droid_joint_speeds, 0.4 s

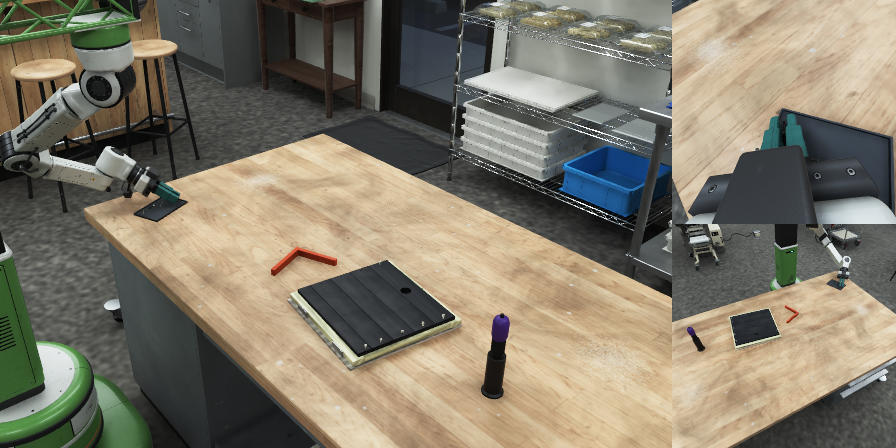R joints -134 58 132 94 -119 -47 104, 561 203 21, 62 -54 -57, -65 -76 0, 11. Torso joints 468. Base. Camera -328 -1723 1077, 55 68 -49, 77 -63 -1

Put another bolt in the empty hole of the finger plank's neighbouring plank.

[0.00, 0.00, 0.00, 0.00, 0.00, 0.00, 0.00, 1.00, 0.000, 0.000, 0.000, 0.000]
